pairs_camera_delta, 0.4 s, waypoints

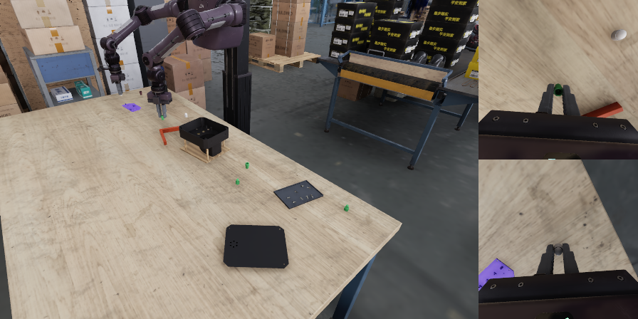R -748 -424 1698, -1 83 56, -16 -55 82, 14. L -400 -231 1403, -2 83 56, 98 11 -14, 15. Base. Camera 1394, 1 -83 -55

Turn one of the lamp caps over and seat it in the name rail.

R: position x=+1 y=-91 z=-61 rotation rx=+0.0 ry=+0.0 rz=-0.1 grip=-14 | L: position x=+8 y=-89 z=-66 rotation rx=+0.0 ry=-2.8 rz=-2.4 grip=-15 | base forward=+0 left=+0 turn_left=+0.0
